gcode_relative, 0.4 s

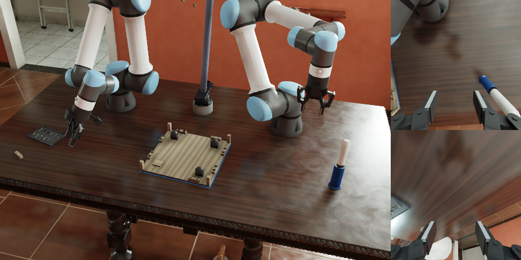R 531 -430 112, 32 -36 -88, 76 65 1, 62. L 329 504 276, 0 -1 -100, 9 100 -1, 56. Camera 1724 401 1075, -80 -20 -56, -25 97 1

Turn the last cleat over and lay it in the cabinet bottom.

T1 G91 G1 X11.5 Y-91.9 Z1.2 A-0.9 B-0.8 C6.3 S61.9
